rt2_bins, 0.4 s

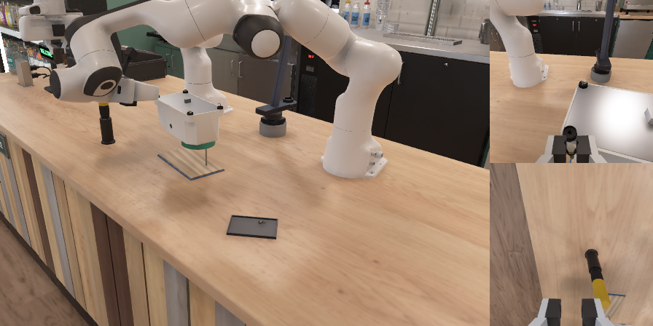R 562 -466 301, 2 8 -100, -100 1 -2, 17. L 464 -95 232, -97 -11 -21, -12 99 1, 8. Camera 1115 960 547, -65 -64 -42, -71 70 2

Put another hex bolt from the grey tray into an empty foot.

0 128 128 128 128 128 128 200 120 127 127 125 128 128 255
